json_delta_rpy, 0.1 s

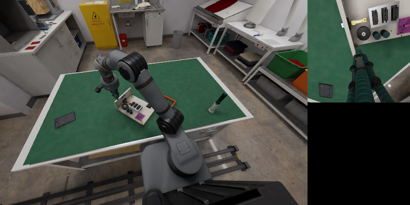R 561 317 173, 11 4 -99, -27 -96 -7, 8. Base. Camera 12 153 772, 58 -13 -80, -22 -98 0

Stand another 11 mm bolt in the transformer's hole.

{"arm": {"position": {"x": -0.5, "y": 0.1, "z": 0.0}, "rotation": {"roll": -0.3, "pitch": -0.2, "yaw": 0.0}, "grip": 0.04}}
